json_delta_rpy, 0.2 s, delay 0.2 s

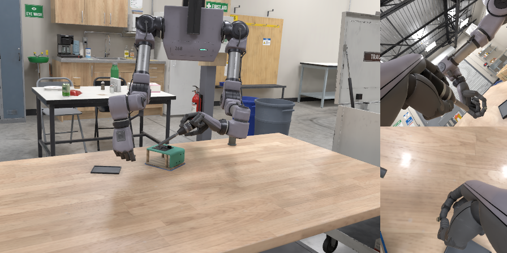R 507 -246 74, -51 20 -84, 86 5 -51, 0, tips 15 40 108, 21 52 109, 5 44 67, -12 42 59, -27 39 54. L 493 -41 195, 20 -86 -47, 9 50 -86, 25, tips 15 -28 124, 22 -68 125, 5 -68 125, -12 -43 56, -28 -40 51. Base. Camera 1976 -146 560, -97 8 -23, 7 100 6

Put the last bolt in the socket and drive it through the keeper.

{"right": {"position": {"x": 5.8, "y": 15.2, "z": 7.3}, "rotation": {"roll": 0.8, "pitch": 4.2, "yaw": 0.6}}, "left": {"position": {"x": 0.4, "y": -1.0, "z": -2.2}, "grip": 0.10}}
